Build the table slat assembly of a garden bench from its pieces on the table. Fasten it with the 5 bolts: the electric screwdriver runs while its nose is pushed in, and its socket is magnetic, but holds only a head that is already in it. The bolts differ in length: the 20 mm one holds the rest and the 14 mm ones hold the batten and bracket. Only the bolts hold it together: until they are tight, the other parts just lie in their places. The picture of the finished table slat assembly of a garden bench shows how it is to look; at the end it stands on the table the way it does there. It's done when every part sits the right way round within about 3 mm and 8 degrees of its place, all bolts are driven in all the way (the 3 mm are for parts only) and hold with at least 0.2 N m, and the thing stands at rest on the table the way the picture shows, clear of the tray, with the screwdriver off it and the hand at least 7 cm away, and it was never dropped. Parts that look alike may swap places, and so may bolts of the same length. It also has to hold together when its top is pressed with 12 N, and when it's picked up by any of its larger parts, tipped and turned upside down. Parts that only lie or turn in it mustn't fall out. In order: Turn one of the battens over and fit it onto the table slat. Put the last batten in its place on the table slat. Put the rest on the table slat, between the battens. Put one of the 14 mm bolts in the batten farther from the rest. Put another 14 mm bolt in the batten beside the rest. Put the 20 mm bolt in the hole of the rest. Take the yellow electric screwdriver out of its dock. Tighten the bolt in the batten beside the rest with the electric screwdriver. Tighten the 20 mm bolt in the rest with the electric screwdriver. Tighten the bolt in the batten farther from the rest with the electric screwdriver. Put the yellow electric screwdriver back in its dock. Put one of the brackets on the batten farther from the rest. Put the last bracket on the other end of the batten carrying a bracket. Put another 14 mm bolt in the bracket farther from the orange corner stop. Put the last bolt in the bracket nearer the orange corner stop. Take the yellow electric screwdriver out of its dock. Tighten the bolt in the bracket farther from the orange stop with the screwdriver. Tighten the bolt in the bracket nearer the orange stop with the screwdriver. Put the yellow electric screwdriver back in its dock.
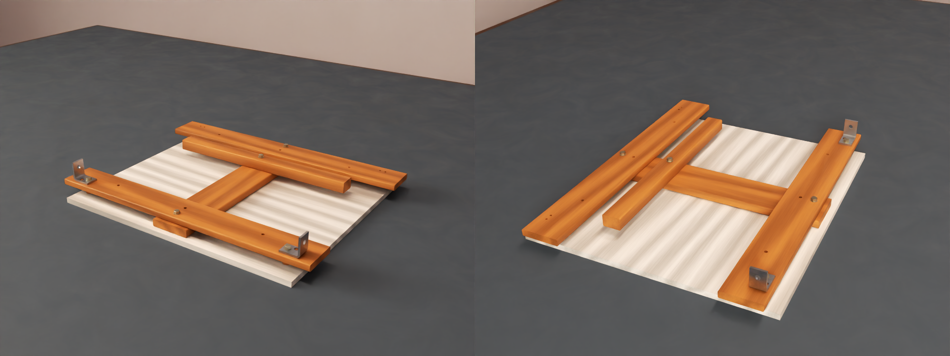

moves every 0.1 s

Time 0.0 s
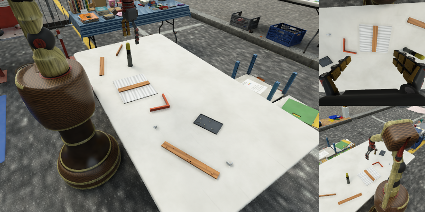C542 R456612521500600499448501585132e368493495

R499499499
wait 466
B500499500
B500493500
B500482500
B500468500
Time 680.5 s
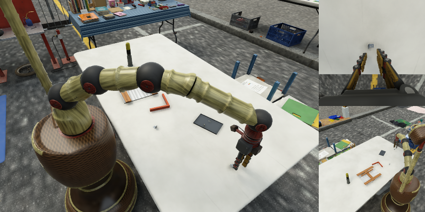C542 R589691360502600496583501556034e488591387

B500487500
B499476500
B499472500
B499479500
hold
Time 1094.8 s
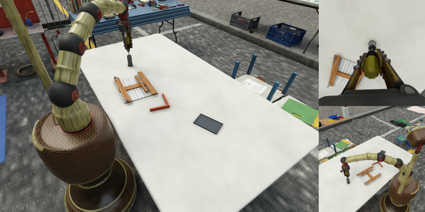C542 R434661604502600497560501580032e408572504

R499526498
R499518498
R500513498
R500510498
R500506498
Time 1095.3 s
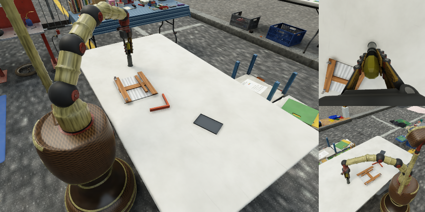C542 R434671604502600498560501580032e408575506

R499503497
R499501497499500500500
hold
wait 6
R499501496499500500518
hold
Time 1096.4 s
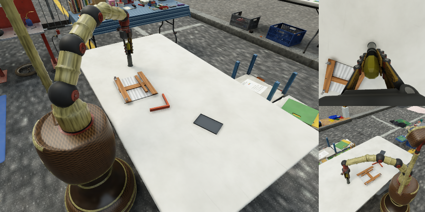C542 R434672604502600498560500580032e408576506

hold
hold
hold
hold
hold
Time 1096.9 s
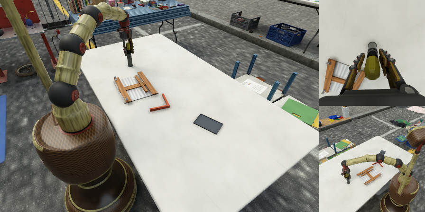C542 R434673604502600497560501580050e408576506

R499493499
R499486499
R499474499
R500463498
R500456498
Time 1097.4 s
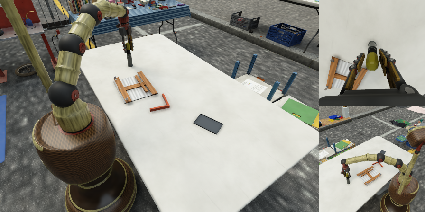C542 R434663604502600497560501580050e408573505

R500454497
R500456498
R500460498
R500470498
R499481498
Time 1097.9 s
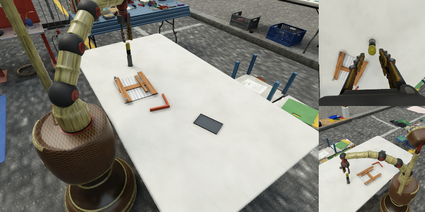C542 R434643604502600497560501580050e407568503

R499492498
hold
hold
hold
hold
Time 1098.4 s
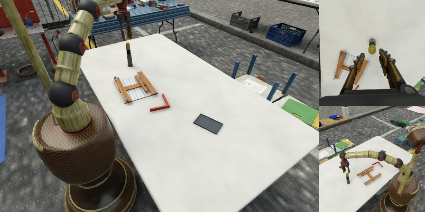C542 R434641604502600497560501580050e407569503

hold
hold
hold
hold
hold
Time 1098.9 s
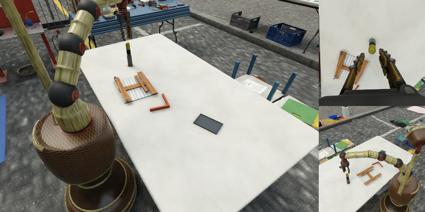C542 R434641604502600497560501580050e407569503

done
